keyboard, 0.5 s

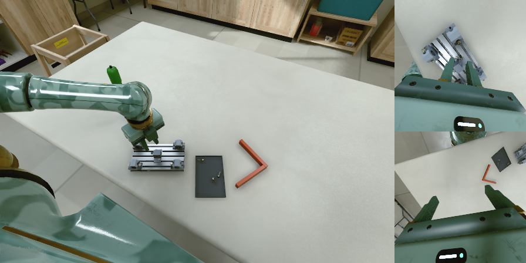R 310 137 95, 0 100 1, -87 0 50, 110. L -154 533 362, 1 100 5, 74 -4 67, 28. Base. Camera 604, 0 79 61, 100 0 0

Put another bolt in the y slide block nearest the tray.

L> a1 f21 s1 i1 e5 l2
